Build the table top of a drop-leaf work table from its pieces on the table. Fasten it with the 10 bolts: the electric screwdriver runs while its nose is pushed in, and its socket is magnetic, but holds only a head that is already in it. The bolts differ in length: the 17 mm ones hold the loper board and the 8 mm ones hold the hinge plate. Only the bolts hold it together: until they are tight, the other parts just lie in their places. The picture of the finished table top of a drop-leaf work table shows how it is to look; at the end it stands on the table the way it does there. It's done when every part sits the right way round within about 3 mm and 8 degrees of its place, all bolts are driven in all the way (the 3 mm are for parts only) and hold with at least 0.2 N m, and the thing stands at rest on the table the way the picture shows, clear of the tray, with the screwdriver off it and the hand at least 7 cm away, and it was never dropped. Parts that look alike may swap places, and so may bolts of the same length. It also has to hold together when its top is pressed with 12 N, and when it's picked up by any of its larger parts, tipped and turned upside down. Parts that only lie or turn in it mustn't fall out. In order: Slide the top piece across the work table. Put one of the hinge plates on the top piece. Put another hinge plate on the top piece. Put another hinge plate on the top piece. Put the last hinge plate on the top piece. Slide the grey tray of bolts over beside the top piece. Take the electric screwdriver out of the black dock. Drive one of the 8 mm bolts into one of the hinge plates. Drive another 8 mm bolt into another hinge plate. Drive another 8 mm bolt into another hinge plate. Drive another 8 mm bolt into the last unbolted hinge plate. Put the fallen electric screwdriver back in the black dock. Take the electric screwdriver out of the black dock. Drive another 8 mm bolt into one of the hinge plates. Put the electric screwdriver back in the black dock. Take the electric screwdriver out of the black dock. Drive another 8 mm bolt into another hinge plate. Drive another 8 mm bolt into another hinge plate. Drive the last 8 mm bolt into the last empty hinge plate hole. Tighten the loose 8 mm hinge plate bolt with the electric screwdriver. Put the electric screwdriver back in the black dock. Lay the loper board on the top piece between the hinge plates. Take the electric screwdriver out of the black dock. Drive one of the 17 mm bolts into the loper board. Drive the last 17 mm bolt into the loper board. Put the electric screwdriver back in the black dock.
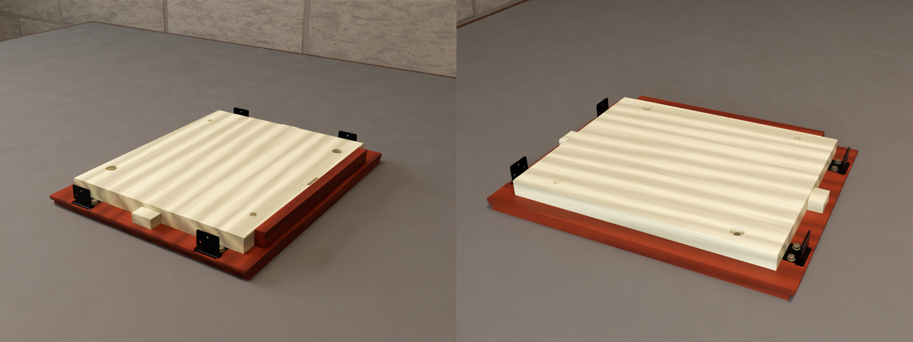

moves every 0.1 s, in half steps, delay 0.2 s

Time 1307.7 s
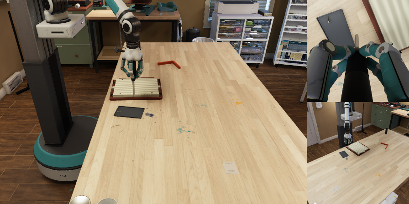C531 R473641549499600500599501515025t500477645i519492646m512514646r490517646l479494646e410517600

R474496483502432499500
R473496481500432500500
R473496481500432500500
R476496481500432500500
R474498480500432500500
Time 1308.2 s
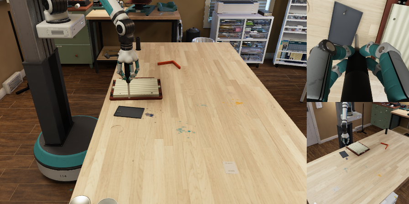C531 R466641543499600501565500576025t500477645i519492646m512514646r490517646l479494646e407516597

R473500481500430500500
R472502480500432500500
R472506477500436500500
R472514477500444500500
R477524483500468500500
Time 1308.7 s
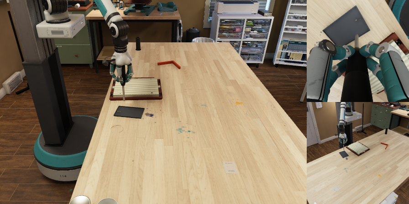C531 R460642537499600501512499599025t500477645i519492646m512514646r490517646l478494646e404516594

R484528488499490498500
R490522495499498498500
R494514500
hold
hold
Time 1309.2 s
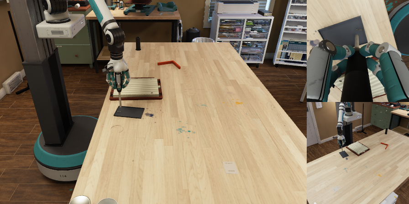C531 R455650533499600501485499599025t500477645i519492646m512514646r490517646l478494646e404520590

hold
hold
hold
hold
hold
Rr521469471
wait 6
Ri464512470
hold
Rl536510474
hold
hold
hold
hold
R498498501
R496504495
R494510487
R491512487
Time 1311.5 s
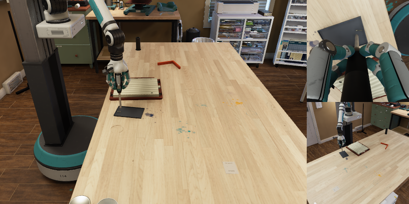C531 R455651532499600501486499599025t500477645i519492646m512514646r490517646l478494646e404521589

R493512492
R497508500
R498506501
R498502501
R498500501
